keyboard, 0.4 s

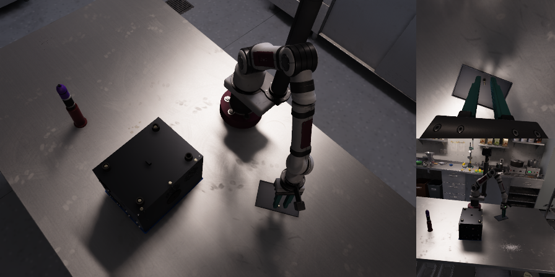R 280 1038 330, 0 99 -16, -100 0 -2, 22. Camera 1078, 4 88 48, 100 -4 0

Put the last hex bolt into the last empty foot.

> d2 f16 w1 q1 x5
